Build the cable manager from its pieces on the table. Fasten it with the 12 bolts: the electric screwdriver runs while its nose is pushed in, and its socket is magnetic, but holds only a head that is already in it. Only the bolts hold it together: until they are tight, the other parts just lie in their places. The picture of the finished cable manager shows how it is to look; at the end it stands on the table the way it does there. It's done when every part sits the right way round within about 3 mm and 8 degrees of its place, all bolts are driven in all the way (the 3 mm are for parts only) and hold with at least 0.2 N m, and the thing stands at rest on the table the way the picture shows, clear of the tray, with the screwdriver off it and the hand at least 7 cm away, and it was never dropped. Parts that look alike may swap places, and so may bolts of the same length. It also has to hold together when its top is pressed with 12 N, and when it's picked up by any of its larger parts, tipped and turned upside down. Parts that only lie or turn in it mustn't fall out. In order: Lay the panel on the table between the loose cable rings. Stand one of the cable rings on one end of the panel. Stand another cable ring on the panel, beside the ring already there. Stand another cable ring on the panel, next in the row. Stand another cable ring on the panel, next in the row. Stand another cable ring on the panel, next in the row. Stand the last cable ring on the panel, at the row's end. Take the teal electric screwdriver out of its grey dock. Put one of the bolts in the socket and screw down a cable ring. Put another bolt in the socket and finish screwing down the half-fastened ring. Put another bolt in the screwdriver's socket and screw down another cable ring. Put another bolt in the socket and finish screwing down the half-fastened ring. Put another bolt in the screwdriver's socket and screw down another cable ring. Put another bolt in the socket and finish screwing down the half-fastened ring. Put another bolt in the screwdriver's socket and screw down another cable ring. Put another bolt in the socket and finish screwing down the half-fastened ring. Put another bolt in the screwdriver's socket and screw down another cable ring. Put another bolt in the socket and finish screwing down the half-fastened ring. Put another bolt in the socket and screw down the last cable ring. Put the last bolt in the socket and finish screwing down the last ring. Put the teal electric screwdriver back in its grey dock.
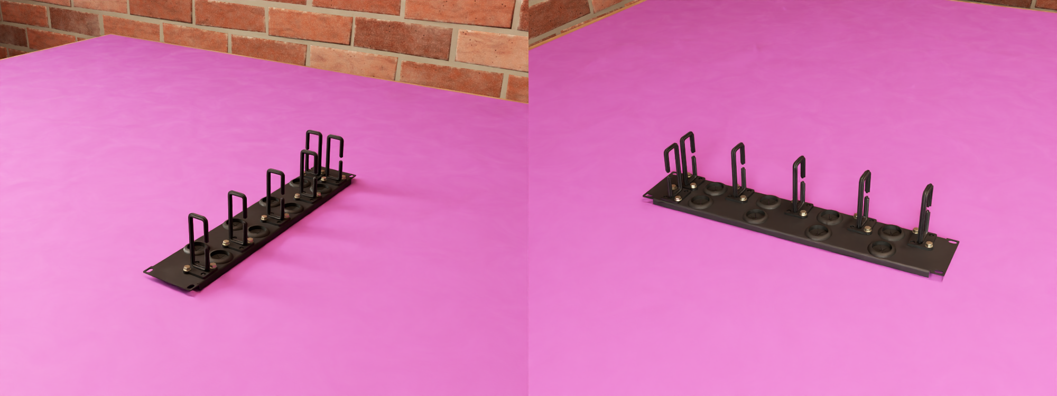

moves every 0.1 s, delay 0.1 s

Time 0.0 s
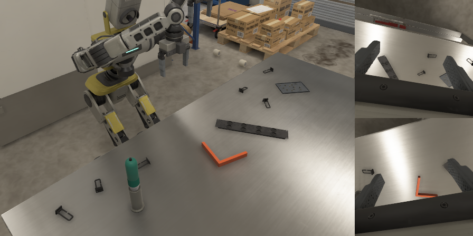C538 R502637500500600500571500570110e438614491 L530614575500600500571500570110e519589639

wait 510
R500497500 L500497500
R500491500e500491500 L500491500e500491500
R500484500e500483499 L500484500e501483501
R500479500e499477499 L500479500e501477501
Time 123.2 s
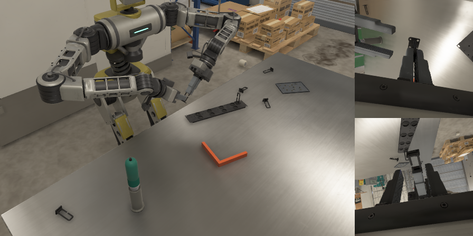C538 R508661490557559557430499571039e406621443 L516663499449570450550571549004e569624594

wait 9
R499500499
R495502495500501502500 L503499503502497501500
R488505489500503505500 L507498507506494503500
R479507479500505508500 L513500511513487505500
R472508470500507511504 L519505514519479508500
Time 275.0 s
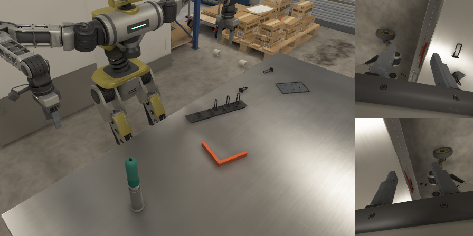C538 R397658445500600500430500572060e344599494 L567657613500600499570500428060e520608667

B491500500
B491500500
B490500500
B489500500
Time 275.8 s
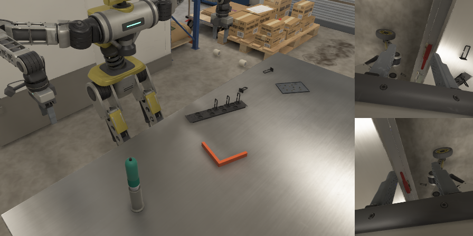C538 R391658450500600500430500572060e338599500 L561657619500600499570500428060e513608673

B487500500
B486500500
B485500500
B485500500
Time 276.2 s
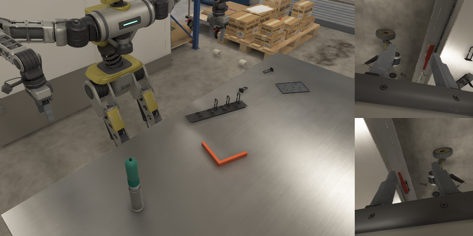C538 R386658455500600500430500572060e334599504 L556657624500600499570500428060e509608678

B485500500
B485500500
B484500500
B483500501
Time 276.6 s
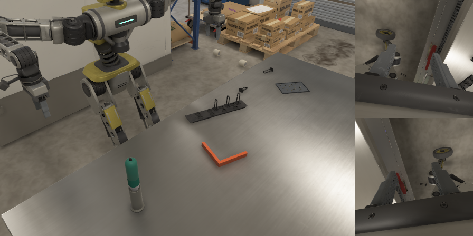C538 R381658460500600500430500572060e329599509 L552657629500600499570500428060e505608682

B483500501
B483500500
B483500500
B483500500
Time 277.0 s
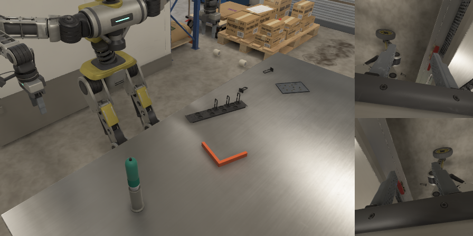C538 R376658465500600500430500572060e324599514 L546657634500600499570500428060e499608688

B483500500
B483500500
B483500500
B483500500
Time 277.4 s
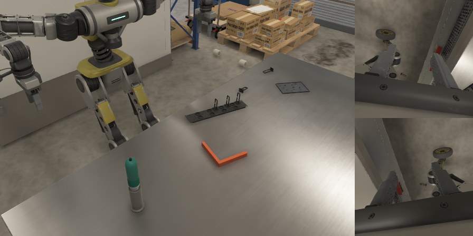C538 R372658470500600500430500572060e319599519 L542657639500600499570500428060e494608693

B483500501
B483500501
B483500500
B483500500
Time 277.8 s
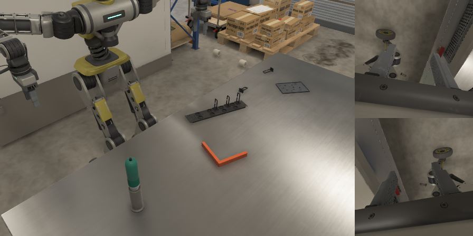C538 R366658476500600500430500571060e314599525 L536657645500600499570500429060e488608698

B483500500
B483500500
B484500500
B484500500
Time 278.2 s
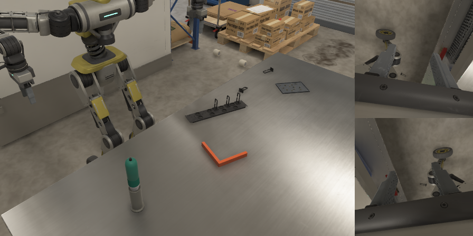C538 R361658481500600500430500571060e309599530 L530657650500600499570500429060e483608704

B485500500
B485500500
B485500501
B485500501
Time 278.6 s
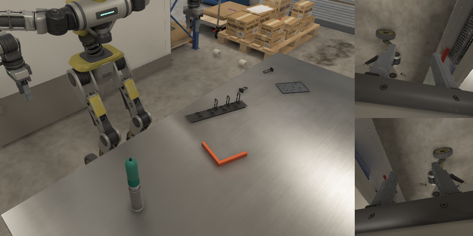C538 R356658486500600500430500571060e304599535 L525657655500600499570500429060e478608709

B486500500
B487500500
B488500500
B488500500
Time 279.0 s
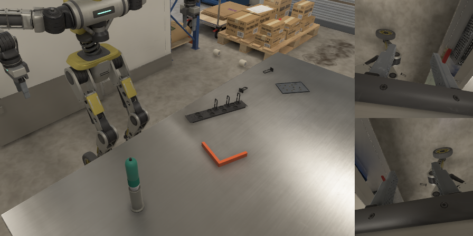C538 R352658490500600500430500571060e299599539 L521657659500600499570500429060e474608713

B488500500
B489500500
B490500500
B490500500
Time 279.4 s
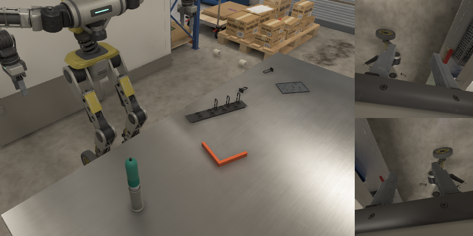C538 R348658494500600500430500571060e296599543 L518657663500600499570500429060e470608717

B491500500
B492500500
B493500500
B493500500
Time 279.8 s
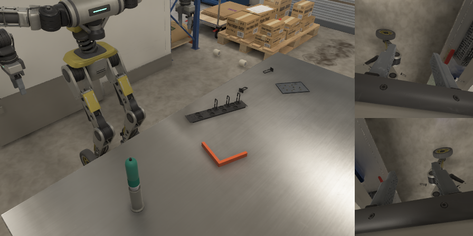C538 R346658496500600500430500571060e293599545 L515657666500600499570500429060e467608719

B494500500
B494500500
B495500500
B496500500
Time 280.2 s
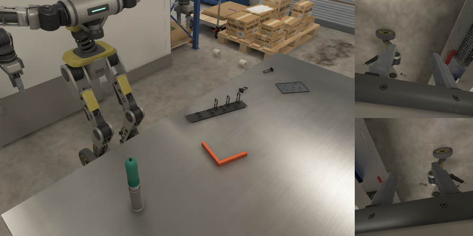C538 R344658498500600500430500571060e291599547 L513657668500600499570500429060e465608721

hold
B498500500
hold
hold
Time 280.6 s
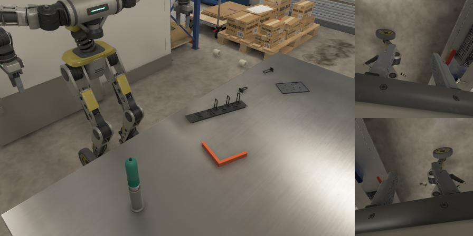C538 R343658499500600500430500571060e290599548 L512657668500600499570500429060e465608722

hold
hold
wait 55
R500501500 L500501500
R500504500 L500504500
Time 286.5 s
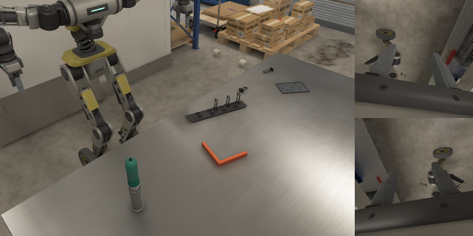C538 R343658499500600500430500571060e290599548 L512657668500600499570500429060e464608722

R500508500e500509500 L500508500e500509500
R500514500e500517500 L500514500e500517500
R500519500e500521500 L500518500e500522500
R500522500e500524500 L500522500e500524500
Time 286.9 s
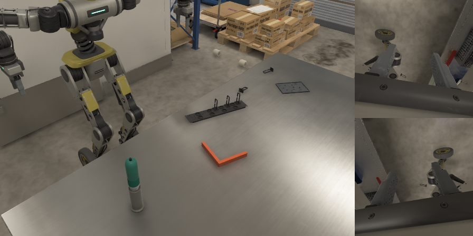C538 R343662499500600500430500571060e290603548 L512661668500600499570500429060e464611722

R500527500e500528500 L500527500e500527500
R500530500e500531500 L500530500e500531500
R500533500e501533500 L500533500e500534500
R500535500e501535501 L500535500e500535500
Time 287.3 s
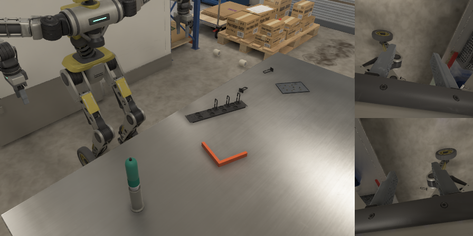C538 R343674499500600500430500571060e290615548 L512673668500600499570500429060e464623723

R500535500e502536501 L500536500e500536500
R500535500e502537502 L500535500e500536500
R500535500e502536502 L500534500e500535500
R500533500e503533502 L500533500e500533500
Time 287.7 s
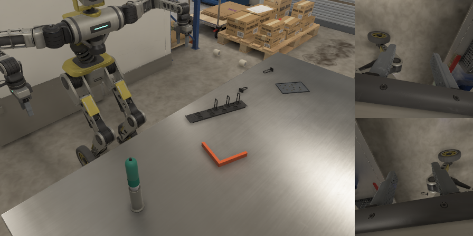C538 R343688499500600500430500571060e289631548 L512687668500600499570500429060e464639722

R500530500e503531503 L500531500e500531500
R501527500e503528503 L500527500e501528501
R500523500e503523503 L500523500e501524501
R500519500e503518503 L500518500e501519501
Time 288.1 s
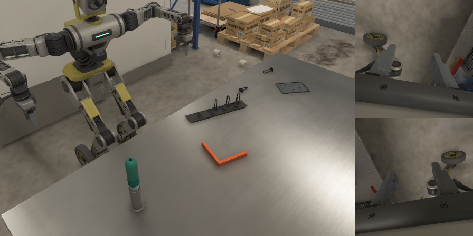C538 R343703499500600500430500571060e289644548 L512702668500600499570500429060e464653722

R500514500e503514503 L500513500e501514501
R500508500e503509503 L500508500
L500504500e500503501
hold
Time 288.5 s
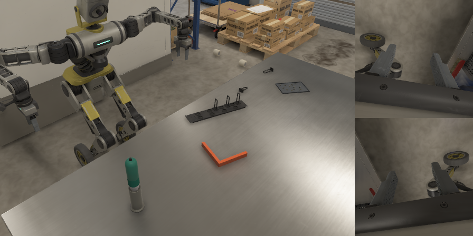C538 R343710499500600500430500571060e289651548 L512708668500600499570500429060e464660722

hold
hold
hold
L500500500
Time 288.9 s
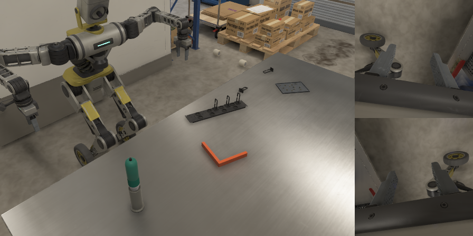C538 R343709499500600500430500571060e289651548 L512709668500600499570500429060e464659722

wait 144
R501501500
R507505501501498500500
R515510503502496500496
R526516504503493500500
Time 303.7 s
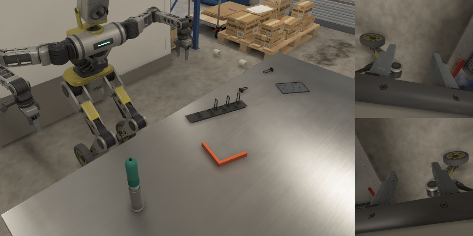C538 R345711499500600501429500570060e290651547 L512709668500600499570500429060e464659722

R535522506503491500500
R540524506503490500500
R541523505504489500495
R541523507504489499500
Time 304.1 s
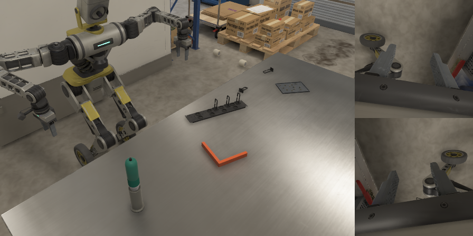C538 R360720502499600506419496559051e296652534 L512709668500600499570500429060e464659722

R541524509504489499497
R540525508504489499500
R539525507504490499497
R540524506504490498500
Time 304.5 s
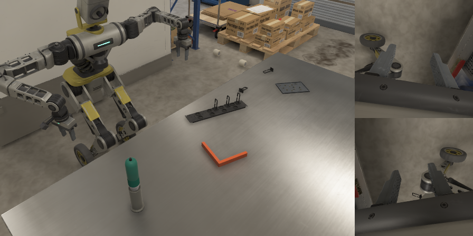C538 R378731505499599512411493545045e310657518 L512709668500600499570500429060e464659722

R542523505504489498497
R543524506504489498500e543514478
R542524509504489498500
R537525514504489498500
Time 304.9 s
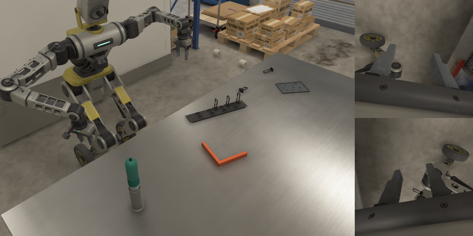C538 R397742508499598519405493529042e327664507 L512709668500600499570500429060e464659722

R530526522504489499496
R523523530504488499500
R518522537504487499500
R515523541504487499500
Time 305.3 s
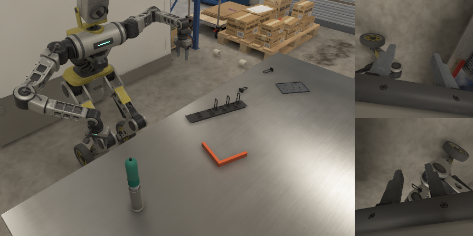C538 R409753519496597525401493511038e343671503 L512709668500600499570500429060e464659722

R514524543505487499496e527517500
R514524542505487499500
R514524540505488499500
R515524540505488499500
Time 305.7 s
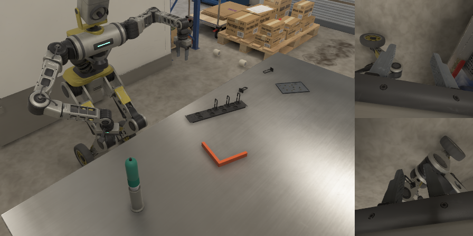C538 R415763537491595530401494490034e355679504 L512709668500600499570500429060e464660722

R515523541505487498497
R514522540505488498507
R513521536505489498500
R510516528504491499500
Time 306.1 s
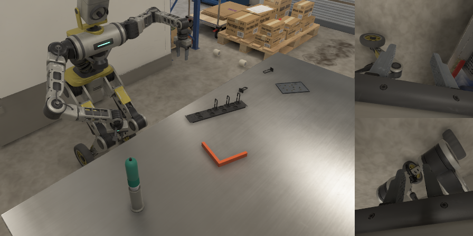C538 R422774555487592536404498472031e368689508 L512709668500600499570500429060e464660722

R507510519503494499500
R504504509
hold
hold
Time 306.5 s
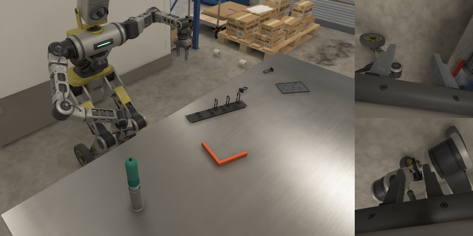C538 R424777562485591538407500464031e375694513 L512709668500600499570500429060e464660722

hold
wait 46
R500501501500500500495
R499504502
R499508504500499500492
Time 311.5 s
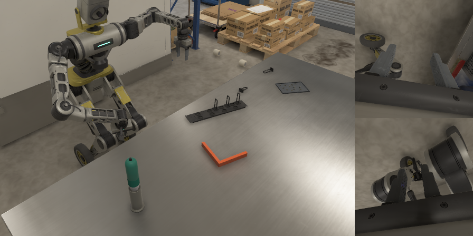C538 R424778562486591538406500465026e374694512 L512709668500600499570500429060e464660722

R498512505
R498513505
R497511505
R498509504
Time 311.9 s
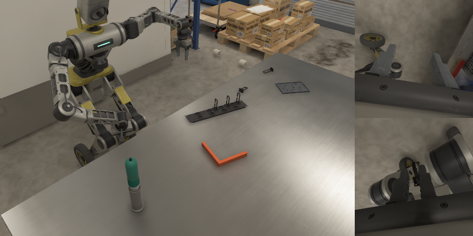C538 R423783564485591538407500464018e375697514 L512709668500600499570500429060e464660722

R498509504
R498508504500500500503
R499505502
R500502501500500500495
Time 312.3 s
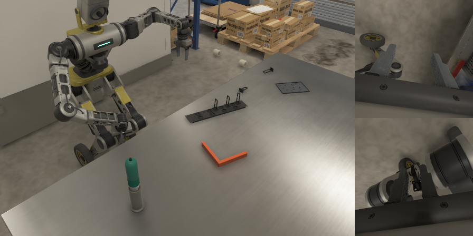C538 R422786566485591538407500464021e375699516 L512709668500600499570500429060e464660722

R500501501
R500500501500500500484
hold
hold
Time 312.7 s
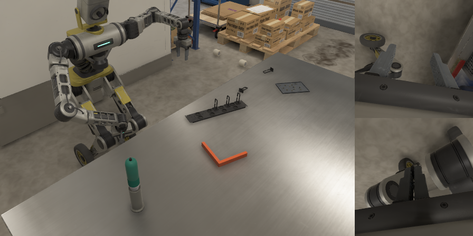C538 R422787566485591538407500464004e376699516 L512709668500600499570500429060e464660722

hold
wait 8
R500496500
R501491499
R501485497
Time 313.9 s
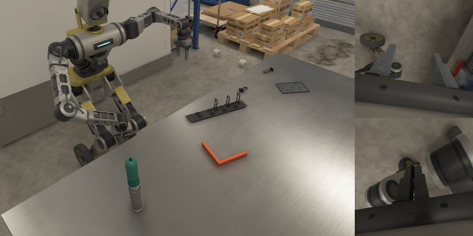C538 R422786566485591538407500464004e375699516 L512709668500600499570500429060e464660722

R501480495e498487491
R502476492
R502476491
R502481492
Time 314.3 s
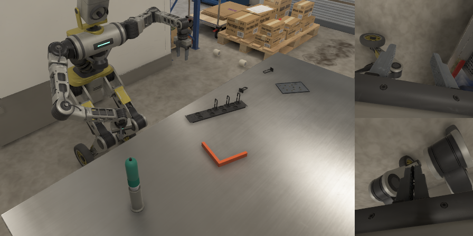C538 R423776563485591538407500464004e375694513 L512709668500600499570500429060e464659722

R502488494
R501494497
hold
hold
